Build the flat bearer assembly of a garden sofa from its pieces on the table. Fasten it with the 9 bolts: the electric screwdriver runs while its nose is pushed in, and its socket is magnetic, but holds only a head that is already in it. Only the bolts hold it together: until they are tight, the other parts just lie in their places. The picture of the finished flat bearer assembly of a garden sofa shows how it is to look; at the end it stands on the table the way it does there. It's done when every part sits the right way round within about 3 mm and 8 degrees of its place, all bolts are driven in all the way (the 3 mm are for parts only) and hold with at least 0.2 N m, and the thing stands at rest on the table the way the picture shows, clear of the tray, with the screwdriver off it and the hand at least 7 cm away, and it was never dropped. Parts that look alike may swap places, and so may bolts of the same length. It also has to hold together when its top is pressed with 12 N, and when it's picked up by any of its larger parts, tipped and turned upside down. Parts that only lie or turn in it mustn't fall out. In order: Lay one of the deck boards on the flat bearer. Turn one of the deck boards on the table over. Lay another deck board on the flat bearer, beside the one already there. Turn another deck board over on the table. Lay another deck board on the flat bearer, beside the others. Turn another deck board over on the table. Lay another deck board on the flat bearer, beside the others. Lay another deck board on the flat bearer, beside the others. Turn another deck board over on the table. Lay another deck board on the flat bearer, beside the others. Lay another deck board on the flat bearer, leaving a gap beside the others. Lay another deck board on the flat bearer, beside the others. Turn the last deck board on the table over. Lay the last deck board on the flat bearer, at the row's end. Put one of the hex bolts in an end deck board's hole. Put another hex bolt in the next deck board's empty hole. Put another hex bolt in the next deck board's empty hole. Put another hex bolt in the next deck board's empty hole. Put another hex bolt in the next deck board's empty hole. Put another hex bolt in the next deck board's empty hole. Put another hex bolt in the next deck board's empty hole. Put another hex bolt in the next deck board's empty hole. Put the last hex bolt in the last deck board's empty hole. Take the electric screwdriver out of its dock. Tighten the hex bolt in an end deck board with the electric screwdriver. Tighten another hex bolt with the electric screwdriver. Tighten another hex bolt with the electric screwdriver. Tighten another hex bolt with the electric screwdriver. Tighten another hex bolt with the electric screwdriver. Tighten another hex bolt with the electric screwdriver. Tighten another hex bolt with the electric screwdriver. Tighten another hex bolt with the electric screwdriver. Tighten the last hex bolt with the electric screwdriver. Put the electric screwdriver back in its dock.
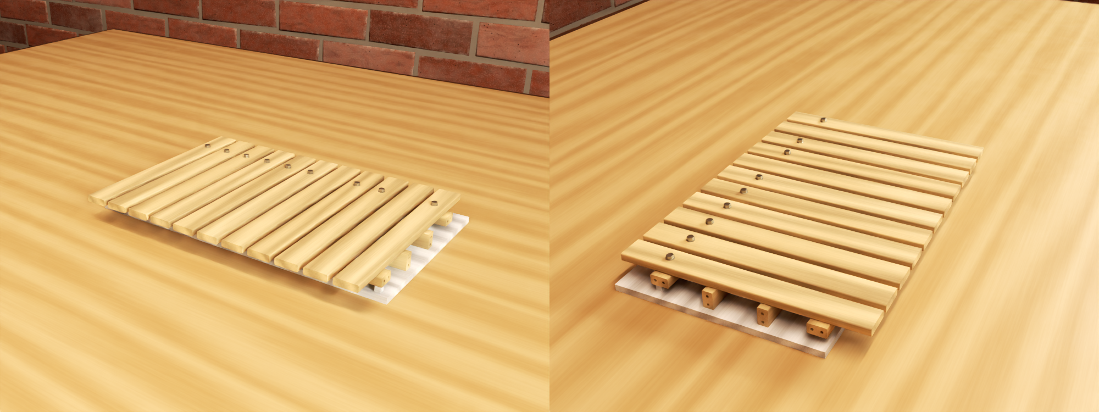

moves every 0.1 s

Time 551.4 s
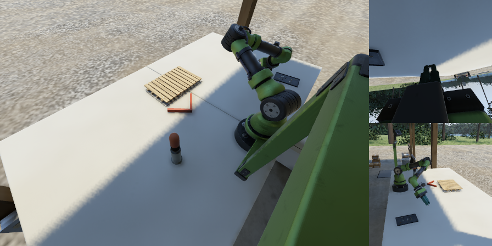C554 R625621455500572569400501499006e553555398

R448496498489500501500
R449497495489500501500e461498472
R449497494489500500500
R449498493488500500500
R449498494489500500500
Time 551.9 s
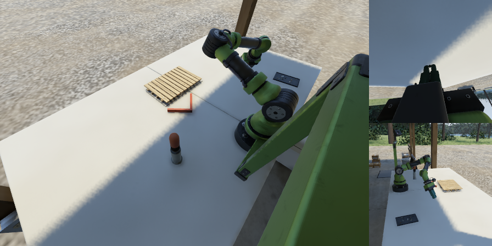C554 R595619452501586551400501500006e532553383

R449498493489500500500e474503472
R448498491489500501500
R448497489489500501500
R449497487489500500500e483503474
R449497486489499500500
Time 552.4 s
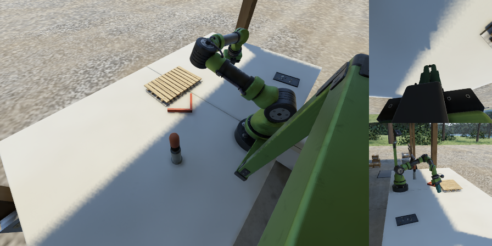C554 R567617446501594533400502500006e520554367

R449497484489500501500
R449498482488500501500
R449499481488500500500
R450499481489500500500
R451499480489500501500e494502486
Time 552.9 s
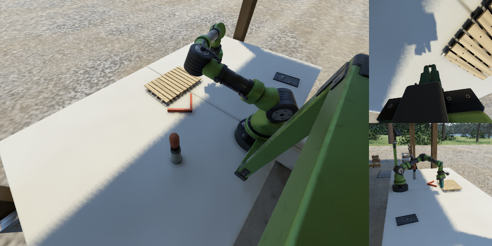C554 R541616436501599513400501500006e515554356

R452500480488500501500
R452501479488500500500
R453500477489500500500
R453499475489499501500
R453499473488500501500
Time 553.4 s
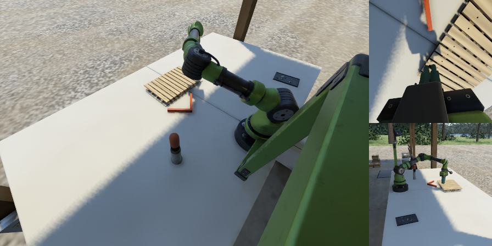C554 R515616424501600493400501499006e514554351

R452500471488500500500
R454502470488500500500
R456504470488500501500
R458505471489500501500
R462506473490500501500
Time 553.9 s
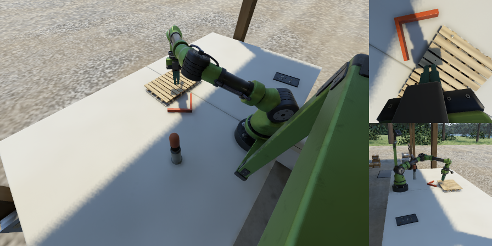C554 R491617408501596472400501499006e513555350

R472508480492500500500
R483510487494500500500
R492509494
R497506498
hold
